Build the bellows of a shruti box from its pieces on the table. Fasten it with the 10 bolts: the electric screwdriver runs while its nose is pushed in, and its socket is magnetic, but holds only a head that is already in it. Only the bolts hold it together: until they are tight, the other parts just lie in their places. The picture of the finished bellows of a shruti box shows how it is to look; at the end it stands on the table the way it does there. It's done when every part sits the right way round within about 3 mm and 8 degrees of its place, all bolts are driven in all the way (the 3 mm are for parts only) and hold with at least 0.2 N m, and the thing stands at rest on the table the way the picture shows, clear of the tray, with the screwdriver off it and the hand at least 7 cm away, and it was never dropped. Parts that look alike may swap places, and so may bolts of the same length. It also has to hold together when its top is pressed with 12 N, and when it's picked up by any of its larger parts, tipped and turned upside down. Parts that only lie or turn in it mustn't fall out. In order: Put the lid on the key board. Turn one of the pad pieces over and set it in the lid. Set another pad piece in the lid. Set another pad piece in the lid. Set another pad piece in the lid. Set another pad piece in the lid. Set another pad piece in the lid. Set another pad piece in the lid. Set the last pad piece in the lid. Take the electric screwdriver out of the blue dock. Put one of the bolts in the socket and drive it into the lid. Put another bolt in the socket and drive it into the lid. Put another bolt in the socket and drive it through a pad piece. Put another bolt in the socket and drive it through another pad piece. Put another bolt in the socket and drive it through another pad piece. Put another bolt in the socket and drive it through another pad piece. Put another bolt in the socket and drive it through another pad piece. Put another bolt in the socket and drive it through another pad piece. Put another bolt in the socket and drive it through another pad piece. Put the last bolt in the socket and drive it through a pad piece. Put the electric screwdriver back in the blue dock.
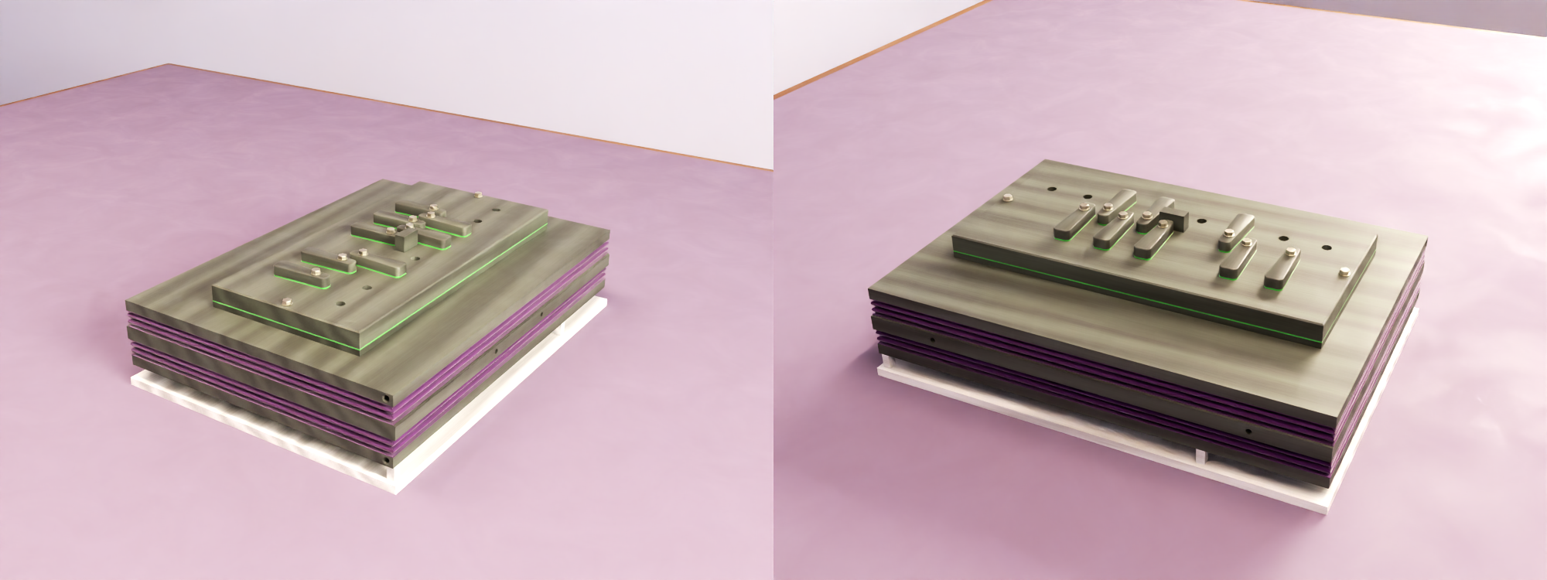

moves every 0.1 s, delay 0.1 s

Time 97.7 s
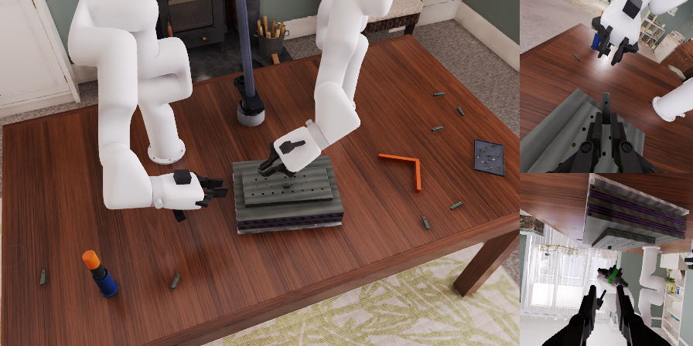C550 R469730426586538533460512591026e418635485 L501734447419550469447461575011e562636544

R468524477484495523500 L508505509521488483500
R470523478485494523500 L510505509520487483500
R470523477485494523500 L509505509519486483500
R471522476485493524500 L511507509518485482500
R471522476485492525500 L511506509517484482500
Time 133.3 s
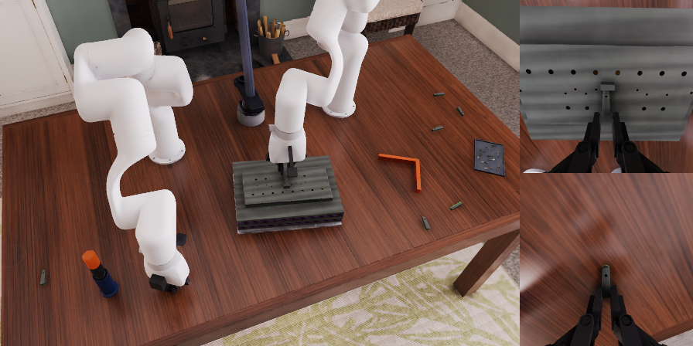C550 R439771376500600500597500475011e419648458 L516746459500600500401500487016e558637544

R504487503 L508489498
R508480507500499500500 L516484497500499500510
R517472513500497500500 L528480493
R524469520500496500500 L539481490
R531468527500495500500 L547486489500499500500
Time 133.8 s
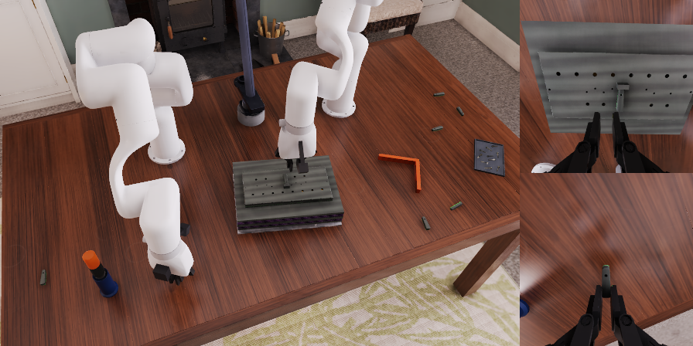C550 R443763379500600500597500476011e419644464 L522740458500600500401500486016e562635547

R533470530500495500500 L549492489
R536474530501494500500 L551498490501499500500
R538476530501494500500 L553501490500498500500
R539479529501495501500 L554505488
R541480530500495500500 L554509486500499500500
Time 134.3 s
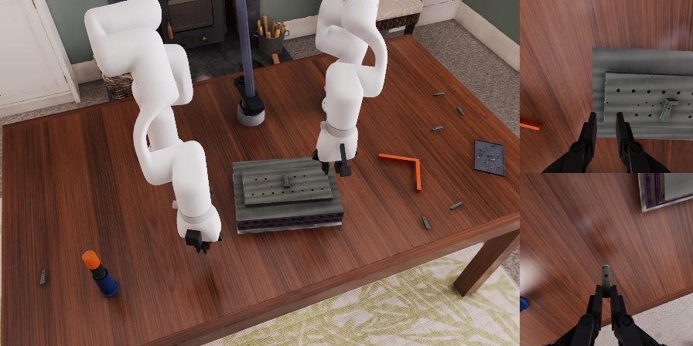C550 R462747396500600499599500487011e422637480 L551736452500600500401500484026e567634549

R541482531500495500500 L553512486
R539483530500495500500 L550514488500499500500
R542487530501495500500 L548518488
R546490532500494500500 L550522487500498499500
R545493533500494500500 L546525487
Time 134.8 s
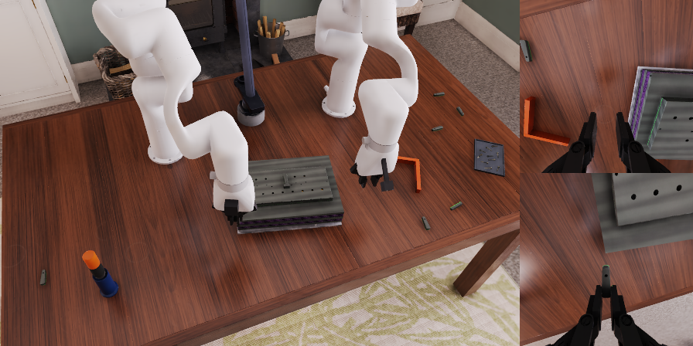C550 R484739412500600499600500496011e424635489 L578744446499600501402500482026e568636542

R543494534500494500500 L542527488499499500500
R542496534500495500500 L537528491499499500500
R541498533500495500500 L527524494499499500500
R542502533501495500500 L516516497e497507486
R543505533500494500500 L509508499
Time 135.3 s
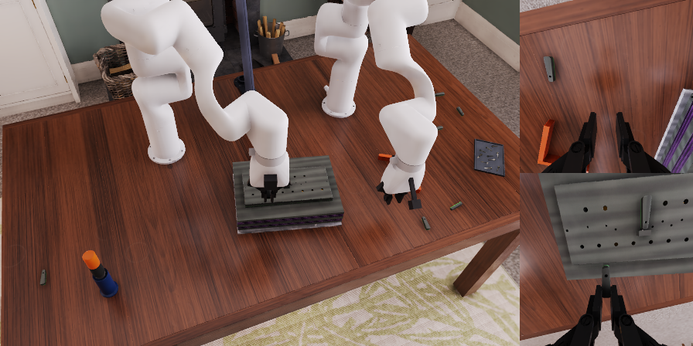C550 R505737430500600499600500505011e427635491 L596757441499600500402499480026e568641528

R538512530500495500500 L502502499
R531515524500496499500
R520517516
R512515508
R504510500
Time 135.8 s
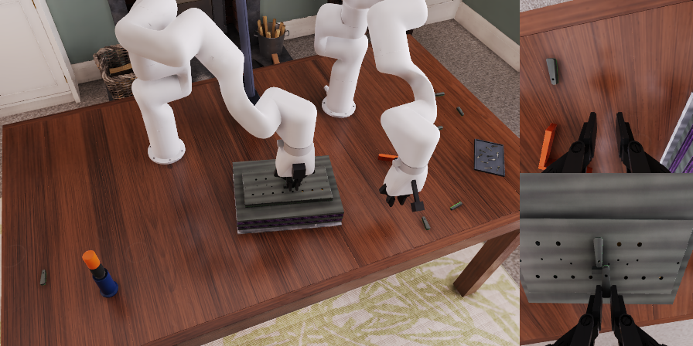C550 R521743443500600499599500513011e434638484 L598758441500600500402500480026e567643526

R501506500500499500500
R500502499
hold
hold
hold
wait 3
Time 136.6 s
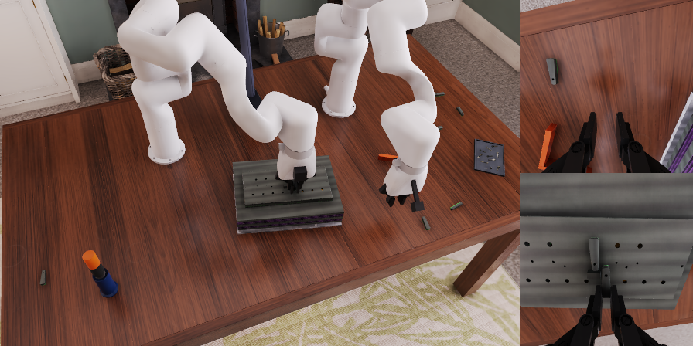C550 R522746442500600499599500513011e435639482 L597758441500600500402500480026e567642526

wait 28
R500501500500500501500
R500503500
R500506500
R500506500
R500507500
R500506500
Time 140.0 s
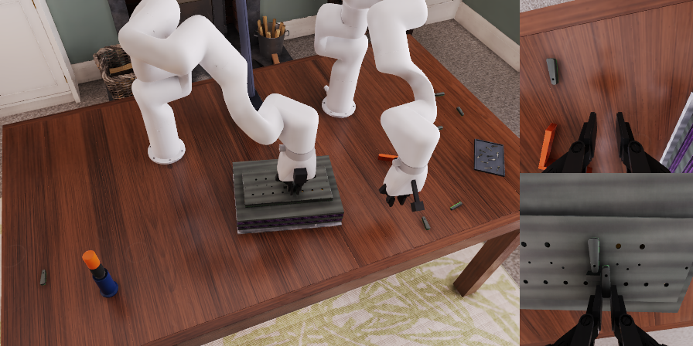C550 R522748442499600499599501513011e436639481 L597758441500600500402500480026e567642526

R499505500
R500503500
R500503500
R500503500
R500500500
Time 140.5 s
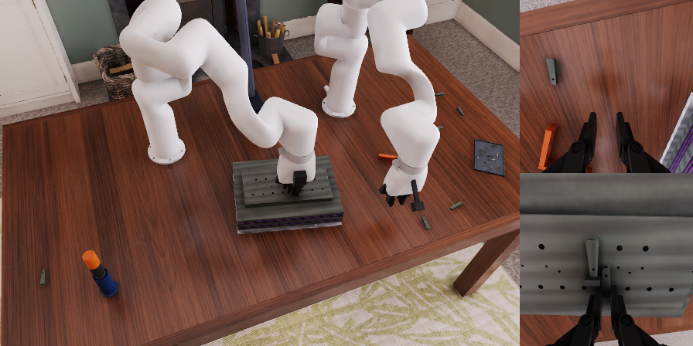C550 R522750442499600499599501513011e436640480 L597758441500600500402500480026e567642526

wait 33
R500500500500500500515
R500500500500500500505
hold
hold
R500499500
R500496500
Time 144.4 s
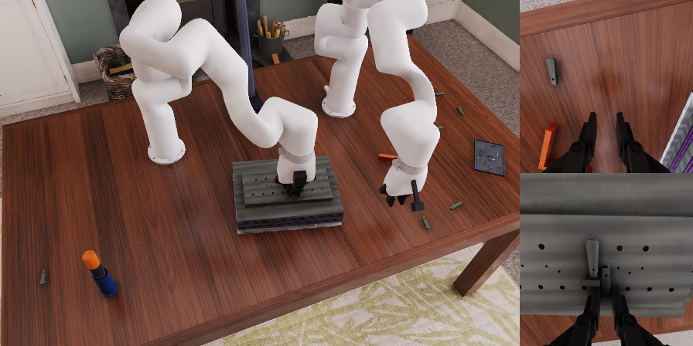C550 R522750442499600499599501513016e436640480 L597758441500600500402500480026e567642526

R500492500
R500489500
R500491500
hold
R500499500
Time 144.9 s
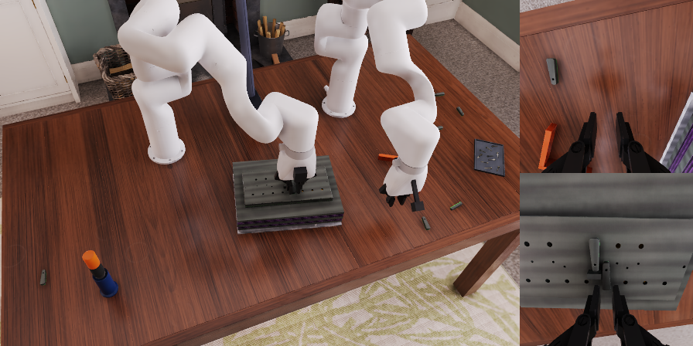C550 R522746442499600499599501513016e435639482 L597758441500600500402500480026e567642526

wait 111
L500500500500499500500
L500500499500497500500
L502501498500491500500
L504502498500484500500
L507503497500478500500
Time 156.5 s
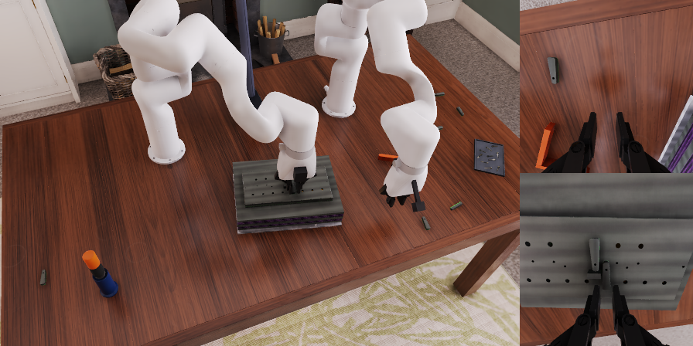C550 R522746442499600499599501513016e435639482 L598758441500600500403500475026e567643526

L507503496500474500500
L508503495500472500500
L509503495500471500500
L509503494500471500500
L508504495500470500500
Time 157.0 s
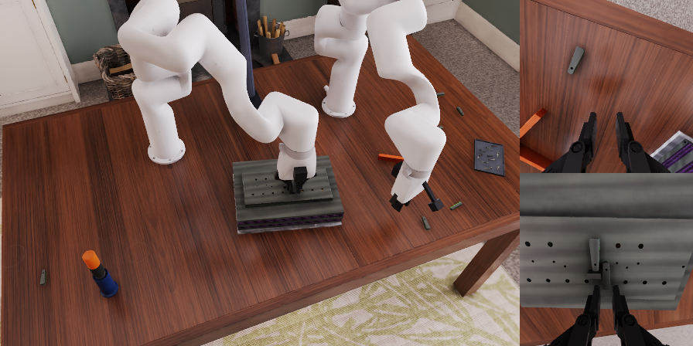C550 R522746442499600499599501513016e435639482 L602759439500600500424500435026e565645522

L508503495500471500500
L508504495500471500500
L508503494500471500500
L508503495500471500500
L508502495500471500500e492508491
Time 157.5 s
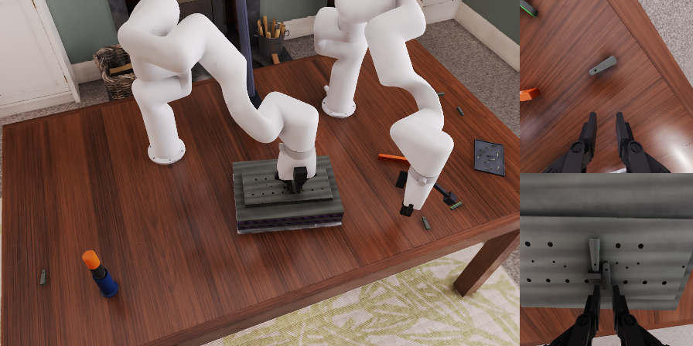C550 R522746442499600499599501513016e435639482 L606761436500600500468500405026e564648518

L509502495500471500500
L507502494500471500500
L510502495500470499500
L509504496500471500500
L509503495500472500500
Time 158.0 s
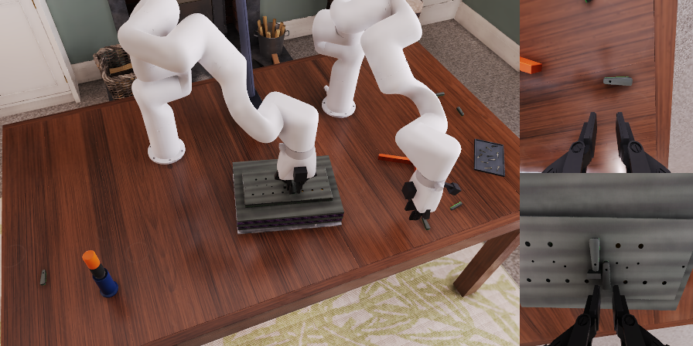C550 R522746442499600499599501513016e435639482 L610763434500600500522500402026e561652513

L510503496500471500500
L509502495500471500500
L508503495500472500500
L508503495500472500500
L509504496500470500500
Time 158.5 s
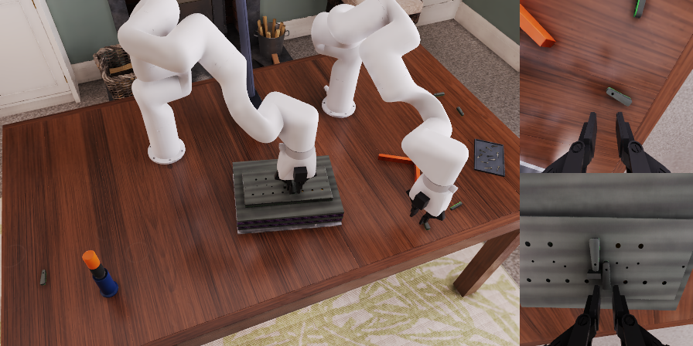C550 R522746442499600499599501513016e435639482 L615764431500600500567500426026e559657509

L508505495500470500500
L508504494500471500500
L508503494500471500500
L509503495500472500500
L508503495500472500500e496512491
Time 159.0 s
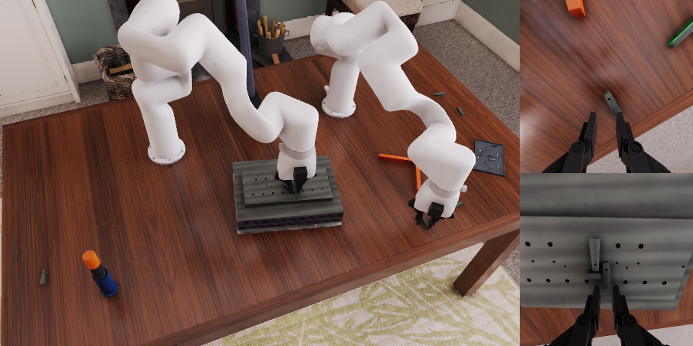C550 R522746442499600499599501513016e435639482 L619766428500600500596500471026e559662504

L507503495500474500500
L504503495500479500500
L504502498500486500500
L503501500500492500500
hold
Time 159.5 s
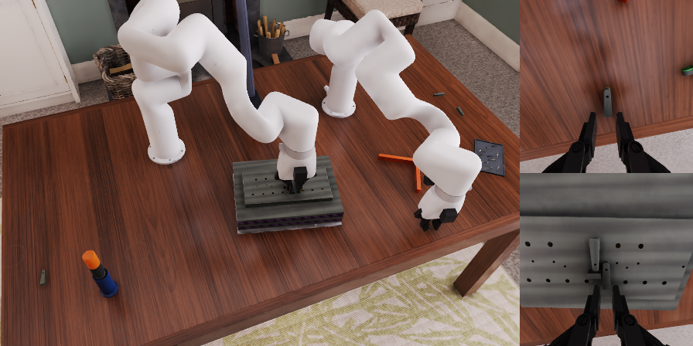C550 R522746442499600499599501513016e435639482 L623768426500600500599500512026e558667501

hold
hold
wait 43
L500502500500501500500
L500504500500502500500
L500505500
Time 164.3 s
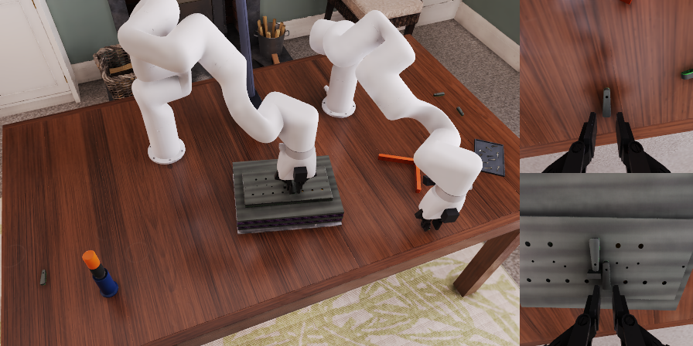C550 R522746442499600499599501513016e435639482 L623768426500600500599500514026e558667501

L500505499
L500506500
L500507500
L500506500
L500504500
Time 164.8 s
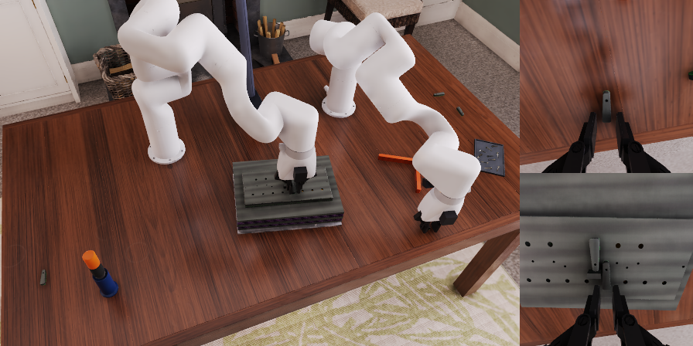C550 R522746442499600499599501513016e435639482 L623771426500600500599500513026e558668500

L499503500
L499504500
L500500500
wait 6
L500499500500500500474
hold
hold
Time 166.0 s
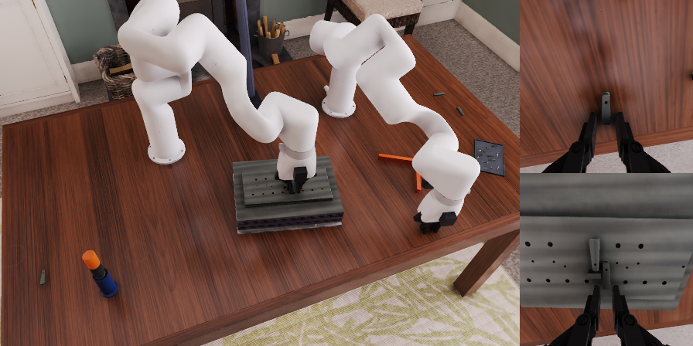C550 R522746442499600499599501513016e435639482 L623771426500600500599500513026e558669500

hold
hold
hold
hold
hold
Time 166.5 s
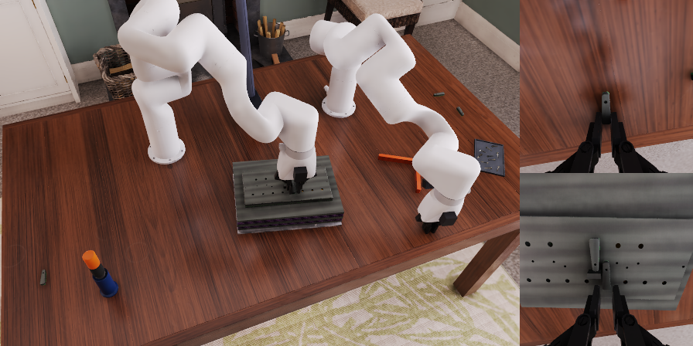C550 R522746442499600499599501513016e435639482 L623771426500600500599500513012e558669500

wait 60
R499499500 L500499500
R499497501 L500497500
R494494503500503500500 L498491501500502500500
R486491506500507500510 L495484502500505500500
R474490508500512500500 L490478504500511500500
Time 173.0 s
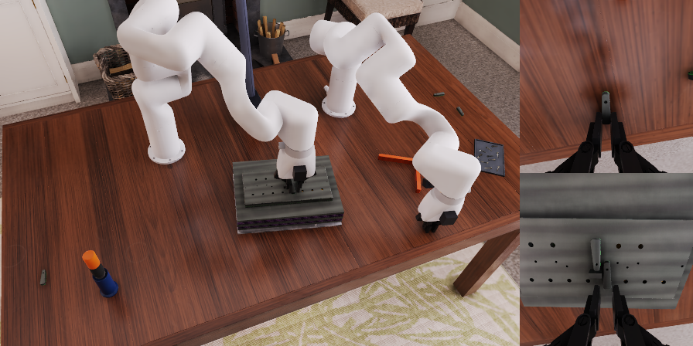C550 R521745443499600499599501513016e434638483 L623770426500600500599500513011e558668500

R463490511500517500500 L486476506500518500500
R453493509500521500500 L479476508500524500500
R447496506500522500500 L475478509501527500500
R442498503500523500500 L470481509501529500500
R444498501500523500500 L469483509501528500500
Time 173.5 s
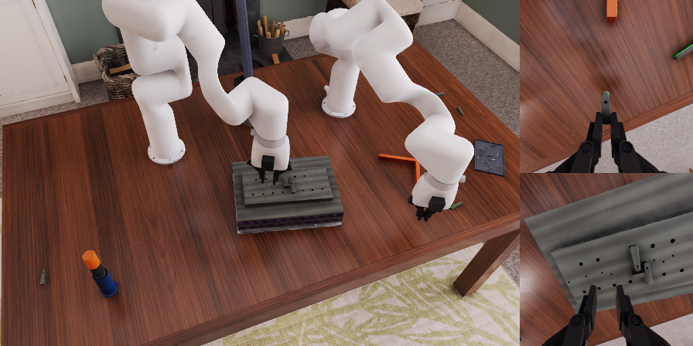C550 R500741447499600499598501481026e423634503 L614758430500600500597500478011e555657509

R443499498501523500500 L468484510500528500500
R443501495501523500500 L470485511500528500500
R443502490500523500500 L470486513501529500500
R446502486500523500500 L469486513501528500500
R447503479500524500500 L467486511500529501500e502485526
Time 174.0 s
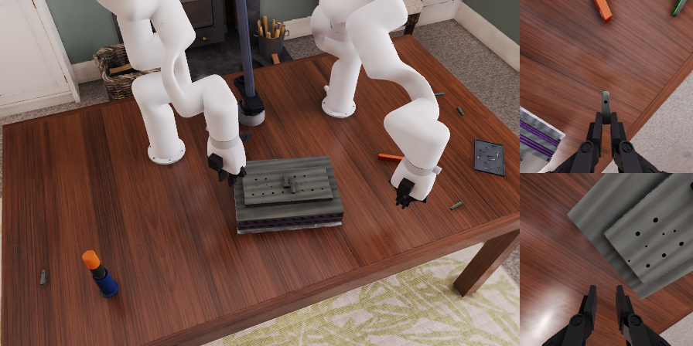C550 R471741445500600499582500443026e413637523 L598750435500600501574500432011e554647522

R450505475500523501500 L467487511500529501500
R451506476500523501500e513499497 L467489511501529500500
R452505480500523501500 L467489510501528500500
R449504482500524500500 L466490510501529500500
R449502485500523500500 L467492512500528500500
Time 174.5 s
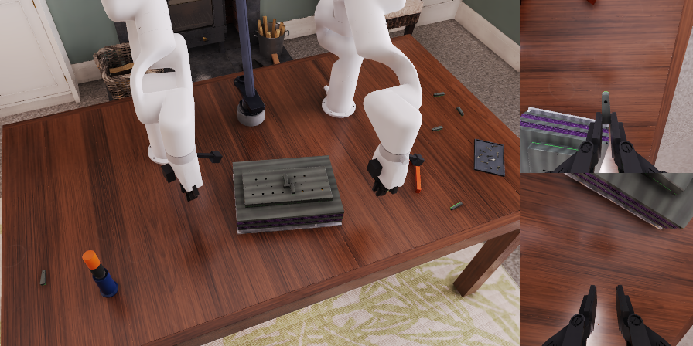C550 R447743434500600500554500416026e417637525 L583744440500600500535500406011e556640535

R445503488499523501500 L466492512500529500500
R445504491499523501500 L468493510501528500500
R444507495500524501500 L467494510501529500500
R447507496500523501500 L467495513500529500500
R447507494500523501500 L466496514500529501500
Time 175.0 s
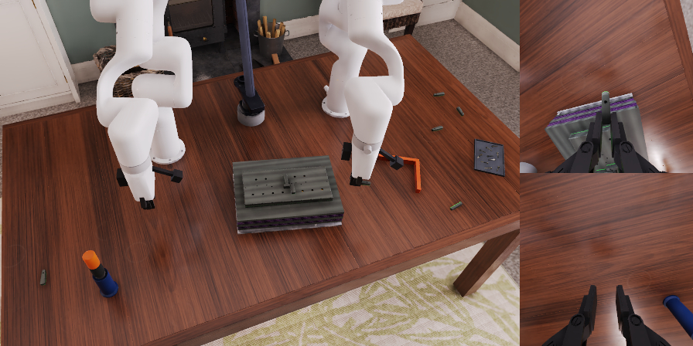C550 R417745427500600500511500401026e420636522 L564739446501600501479501402011e562636543

R447507489499523501500 L465496513500528501500
R446509484500523501500 L464497514501529500500
R449509479500523500500 L466498514500529500500
R451509475500523500500 L466500514501529500500
R452510472499523501500 L466501513500528500500
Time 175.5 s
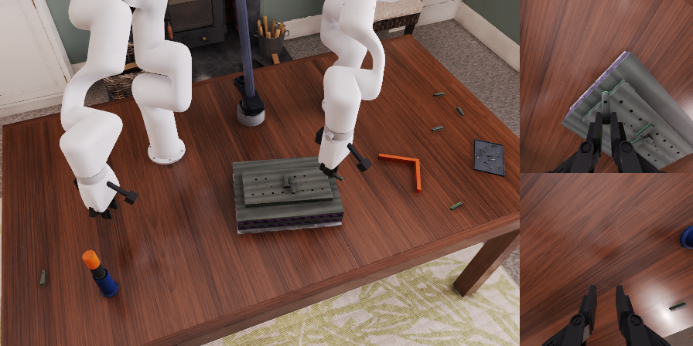C550 R390749421501600501469501405026e417634506 L546738453500600501432501426011e566635548

R453513468500524501500 L465504514500529500500
R457515466500523501500 L468506513500528501500
R463514466500521501500 L471510511500526501500
R470512471499517501500 L475514508500523500500
R479508477499512500500 L481517507500518500500
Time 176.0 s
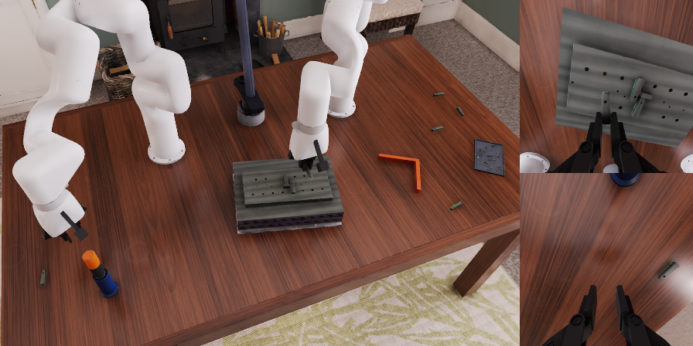C550 R367756405500600501434501425026e407637482 L529740459500600501405500468011e564635549

R491504489500507500500 L489515503500510501500
R497501494 L497512500500505501500
L499507500
L500503499
R501499500499500500500
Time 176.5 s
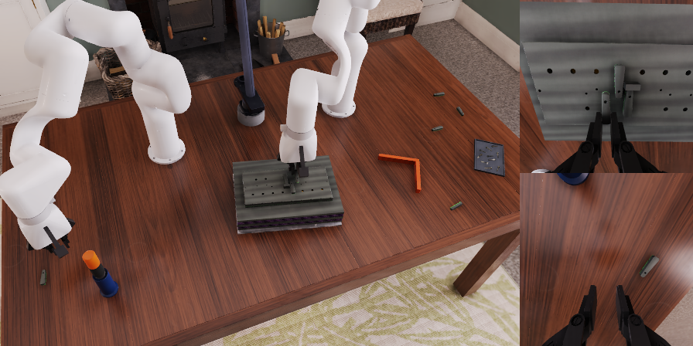C550 R361758398500600501425501434026e404640475 L523747461500600501401500487011e559636547

hold
hold
hold
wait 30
L499501501500502500500
L498502501499503500500
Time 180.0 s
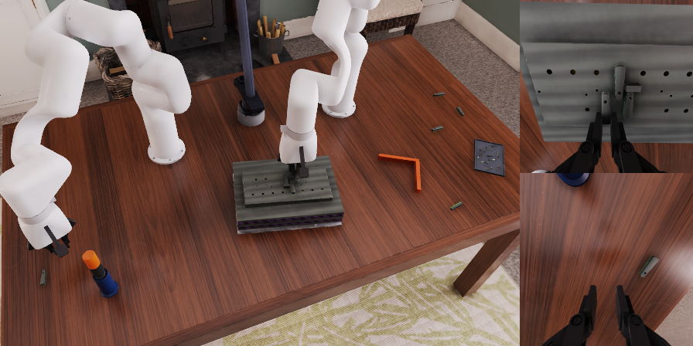C550 R362758398500600500425500434026e404639476 L523747460500600501401500487011e559636547

L498504501
L499505500
L500506500
L501505500
L500504500
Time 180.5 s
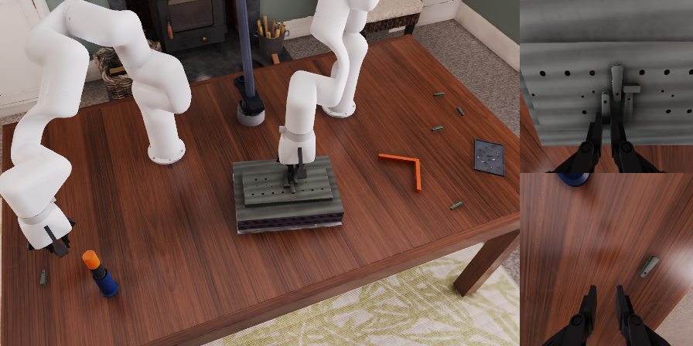C550 R362758398500600500425500434026e404639476 L523749461500600500401500489011e558636546

L500503500
L500503501
L500500500
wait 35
L500499500
hold
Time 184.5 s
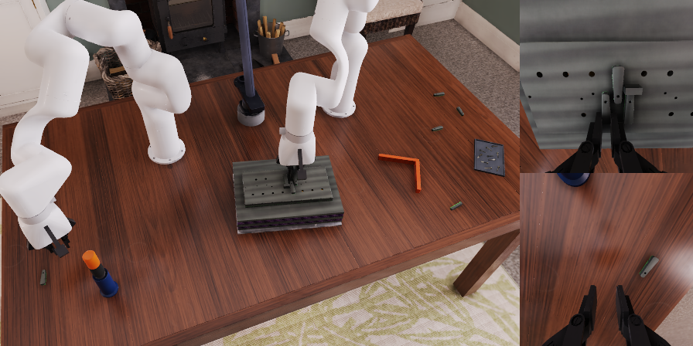C550 R362758398500600500425500434026e404639476 L523750461500600500401500489011e557636546

L500499500500501500500
L501500500
hold
L501501500500500500515
L500501500500500500505
hold
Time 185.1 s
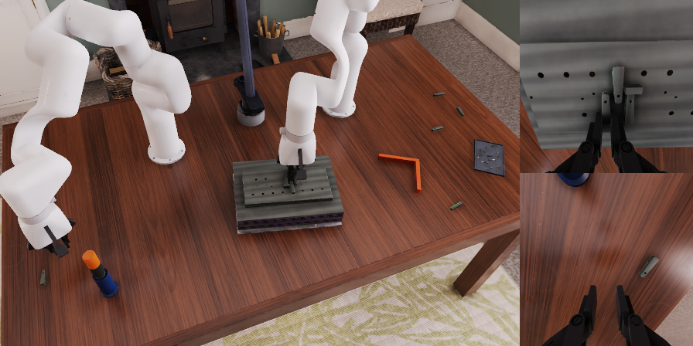C550 R362758398500600500425500434026e404639476 L523750461500600500400500490011e557636546

hold
L500499500
L500497500
L500493500
L500490500
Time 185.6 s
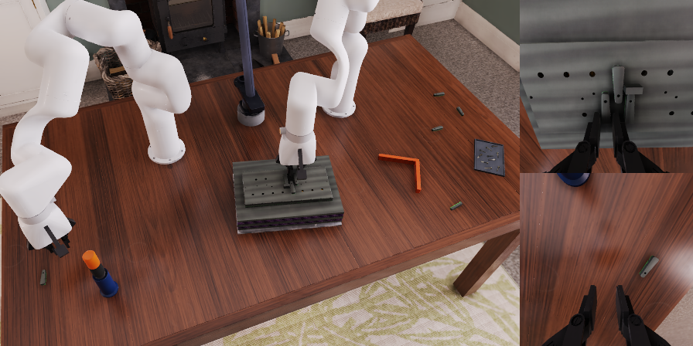C550 R362758398500600500425500434026e404639476 L523750461500600500400500490016e557636546

L500490500
L500494500
L500498500
hold
hold
Le505500498
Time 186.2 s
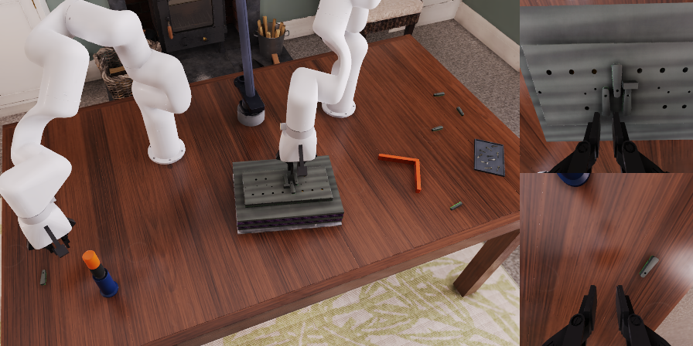C550 R362758398500600500425500434026e404639476 L523746461500600500400500490016e560636547

hold
hold
hold
hold
hold
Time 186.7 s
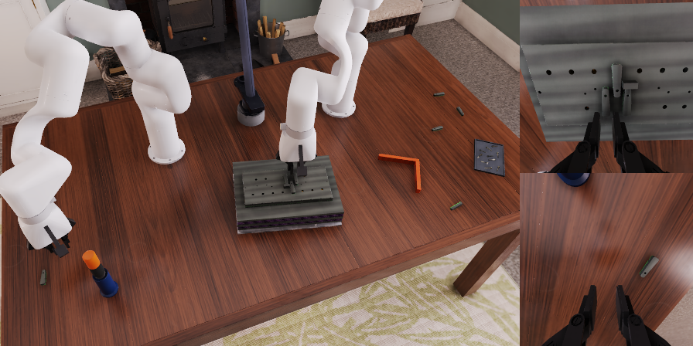C550 R362758398500600500425500434026e404639476 L523746461500600500400500490016e561636547

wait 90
R500500500500501500500
R500500500500503500500
R499501499500508500500
R499501497500514500500
R499502495500520500500
R499501494500525500500
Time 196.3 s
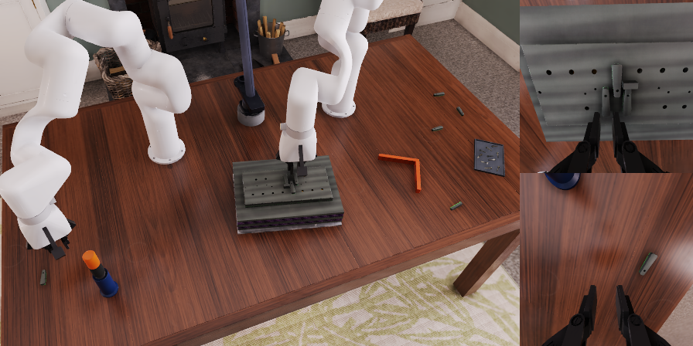C550 R361758398500600500418500443026e404640475 L523746461500600500400500490016e561636547

R498502495500528500500
R496502494500528500500
R497503494500528500500
R498503494500528500500
R497502494500528500500
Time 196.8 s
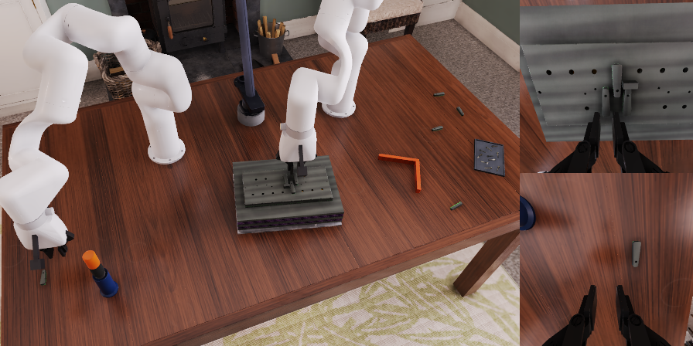C550 R360760395501600500401501488026e404641471 L523746461500600500400500490016e561636547

R497503494501529500500
R497503494501529500500
R497501494500528500500
R497502495500528500500
R497503495500529500500
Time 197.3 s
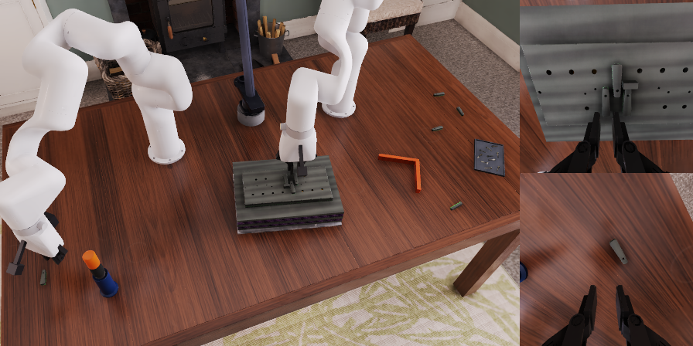C550 R359761392501600500408501538026e404643468 L523746461500600500400500490016e561636547

R498503494500529500500
R496503495500529500500
R497503494500528501500
R496503494500528501500
R497503494500528500500
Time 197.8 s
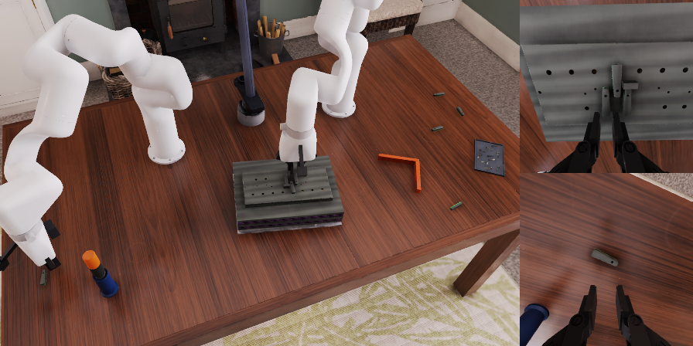C550 R357762389501600500439500579026e405645464 L523746461500600500400500490016e561636547

R497502494500529500500
R498502494500529500500
R498503495500528500500
R497503495500528500500
R496503494500529500500
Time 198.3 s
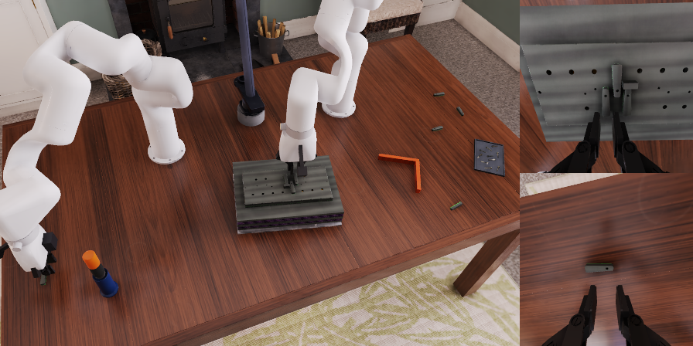C550 R356764386501600500486500599026e407647460 L523746461500600500400500490016e561636547

R497504494500528500500
R496502493500529501500
R497503495500528500500
R498502493500528500500
R496502495500529500500
